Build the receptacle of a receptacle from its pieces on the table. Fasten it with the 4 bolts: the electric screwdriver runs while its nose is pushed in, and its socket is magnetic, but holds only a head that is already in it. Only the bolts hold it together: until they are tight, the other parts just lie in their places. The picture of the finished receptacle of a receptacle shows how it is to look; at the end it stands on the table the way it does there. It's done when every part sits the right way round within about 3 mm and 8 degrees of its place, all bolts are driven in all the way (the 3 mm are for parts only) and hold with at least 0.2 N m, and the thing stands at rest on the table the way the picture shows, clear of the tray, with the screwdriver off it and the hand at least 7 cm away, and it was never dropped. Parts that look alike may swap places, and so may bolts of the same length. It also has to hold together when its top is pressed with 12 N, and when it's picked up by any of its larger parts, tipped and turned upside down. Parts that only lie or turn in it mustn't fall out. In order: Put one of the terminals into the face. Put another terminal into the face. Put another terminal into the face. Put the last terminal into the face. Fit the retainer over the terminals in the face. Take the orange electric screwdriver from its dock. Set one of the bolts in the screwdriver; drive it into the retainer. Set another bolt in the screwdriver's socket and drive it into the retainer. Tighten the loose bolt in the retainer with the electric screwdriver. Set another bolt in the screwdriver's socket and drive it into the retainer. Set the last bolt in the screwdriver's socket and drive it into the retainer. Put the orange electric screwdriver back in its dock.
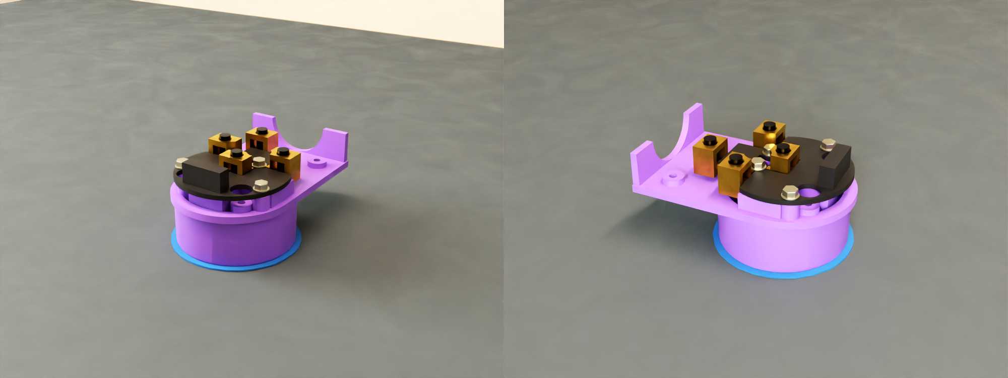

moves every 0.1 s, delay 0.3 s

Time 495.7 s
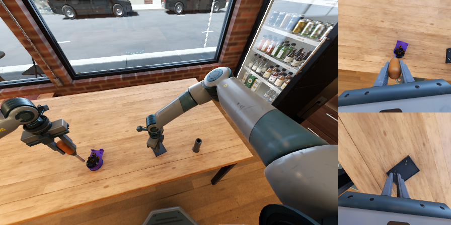C546 R482686347500600500533500594014e549564348 L382638323500600501588500548035e338577251

hold
hold
hold
hold
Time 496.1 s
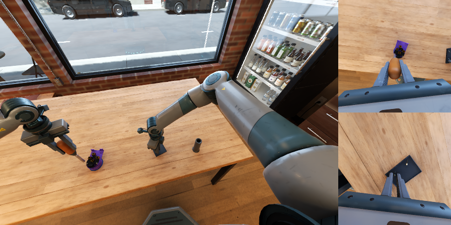C546 R482689347500600500533500594014e548567348 L382638323500600501588500548035e338577251

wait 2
R501500499
R501501499
R501503499
R501504499
R501505498
R501504498
R500503498
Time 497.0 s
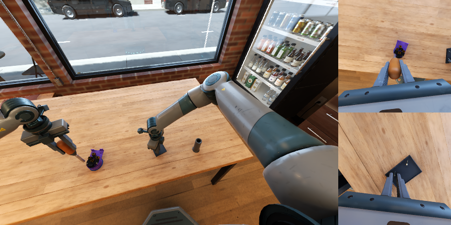C546 R482690347500600500533500594014e548568348 L382638323500600501588500548035e338577251

R500502498
R500502498
R501502499
hold
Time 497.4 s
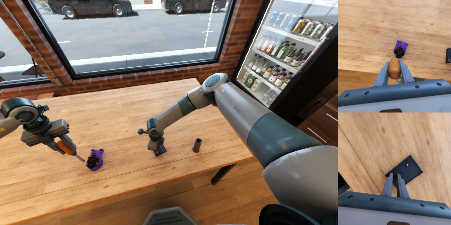C546 R482691347500600500533500594014e548569347 L382638323500600501588500548035e338577251

R501499499
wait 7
R501499499500500500487
hold
hold
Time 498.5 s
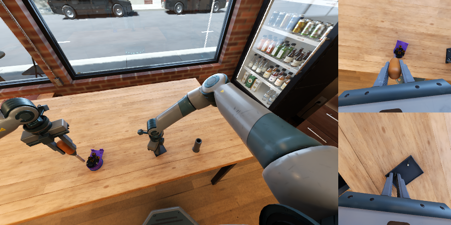C546 R482692347500600500533500594014e548569347 L382638323500600501588500548035e338577251

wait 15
R501497500
R501493500
R502489502
R506489506
R508493510
